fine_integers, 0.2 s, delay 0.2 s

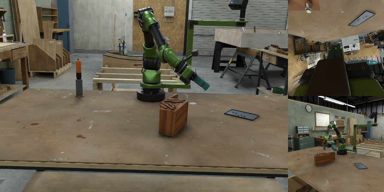R 426 234 184, 10 81 -58, -99 13 1, 6. Camera 1688 -30 473, -97 -1 -26, -1 100 3
42563,23413,18441,-15201,17380,7975,606

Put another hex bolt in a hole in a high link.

46986,14936,17740,-13700,15141,9749,0
